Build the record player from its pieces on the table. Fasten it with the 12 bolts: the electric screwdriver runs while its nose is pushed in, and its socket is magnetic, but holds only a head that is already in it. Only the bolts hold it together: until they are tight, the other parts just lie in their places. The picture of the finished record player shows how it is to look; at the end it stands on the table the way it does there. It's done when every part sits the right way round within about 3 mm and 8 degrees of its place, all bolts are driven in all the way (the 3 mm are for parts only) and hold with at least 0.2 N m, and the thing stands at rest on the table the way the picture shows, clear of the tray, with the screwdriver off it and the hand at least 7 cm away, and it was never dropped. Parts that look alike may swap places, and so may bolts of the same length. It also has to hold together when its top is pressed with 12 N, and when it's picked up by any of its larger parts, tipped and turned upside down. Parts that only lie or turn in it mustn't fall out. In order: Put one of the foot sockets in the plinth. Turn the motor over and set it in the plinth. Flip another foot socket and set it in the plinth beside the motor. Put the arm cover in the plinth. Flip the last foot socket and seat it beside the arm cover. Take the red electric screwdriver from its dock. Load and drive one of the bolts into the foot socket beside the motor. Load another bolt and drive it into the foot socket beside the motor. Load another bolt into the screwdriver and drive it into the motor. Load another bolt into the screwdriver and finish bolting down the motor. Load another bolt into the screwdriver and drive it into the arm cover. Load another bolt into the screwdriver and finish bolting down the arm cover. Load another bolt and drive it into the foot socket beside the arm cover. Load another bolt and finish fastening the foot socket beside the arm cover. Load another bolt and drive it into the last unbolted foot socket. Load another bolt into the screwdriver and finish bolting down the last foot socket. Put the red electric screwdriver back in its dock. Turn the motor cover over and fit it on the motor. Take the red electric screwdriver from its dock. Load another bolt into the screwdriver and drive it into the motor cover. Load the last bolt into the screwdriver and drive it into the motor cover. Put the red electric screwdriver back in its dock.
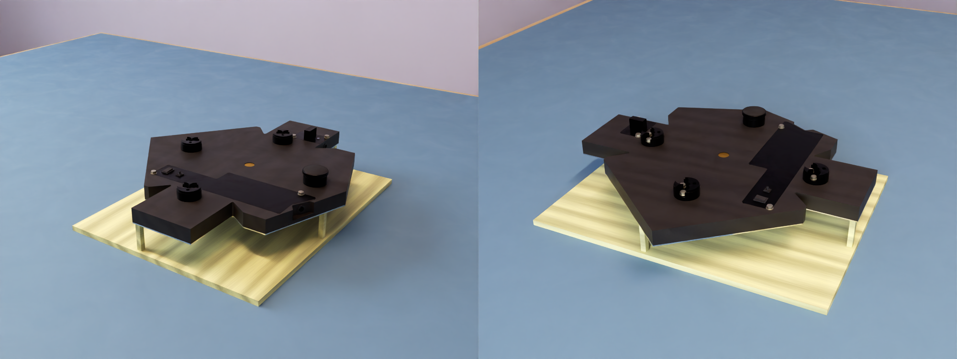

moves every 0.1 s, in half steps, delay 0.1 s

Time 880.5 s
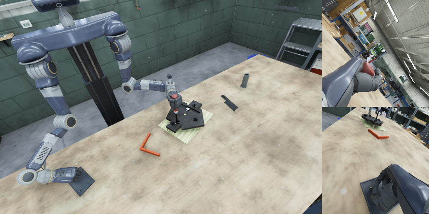C543 R353705346500595530599496514000t518540606i519550607m507545562r490543556l478542551e342649396 L490641405448485416415510551000t536437602i520465572m506466570r491469565l478470563e421655481

hold
hold
hold
hold
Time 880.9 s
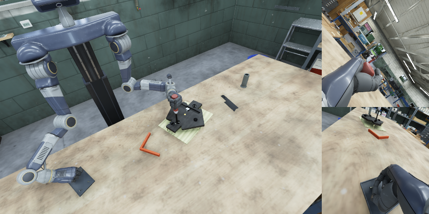C543 R353705346500595530599496514000t518540606i519550607m507545562r490543556l478542551e342649396 L490641405448485416415510551000t536437602i520465572m506466570r491469565l478470563e421655481

hold
hold
hold
hold
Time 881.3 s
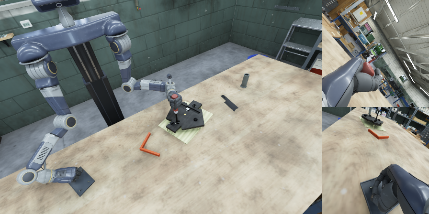C543 R353705346500595530599496514000t518540606i519550607m507545562r490543556l478542551e342649396 L490641405448485416415510551000t536437602i520465572m506466570r491469565l478470563e421655481

Li502491485m499488488
hold
hold
hold
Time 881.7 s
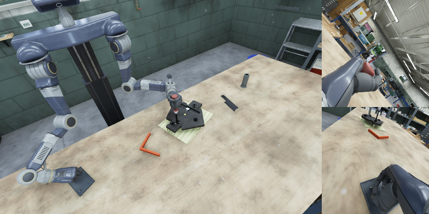C543 R353705346500595530599496514000t518540606i519550607m507545562r490543556l478542551e342649396 L490641405448485416415510551000t536437602i520465572m505466570r491469565l478470563e421655481

Lr499487488
hold
hold
hold
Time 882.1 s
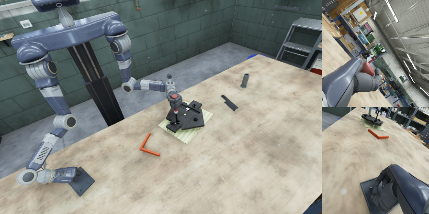C543 R353705346500595530599496514000t518540606i519550607m507545562r490543556l478542551e342649396 L490641405448485416415510551000t536437602i520465572m505466570r491469565l478470563e421655481

R500496502t501504498i501497498m500500501r499499501l500500501 L498504500
R500492502500498500500t500501499i500501499m500499505r500498504l501498502 L498502500498500502500
R500490500500492500500t500495500i499508500m500499509r500498507l501498505 L498494500i501491485
R497488496500484500500t500493501i498510501m500498509r500498508l501498508 L500482502498500502500
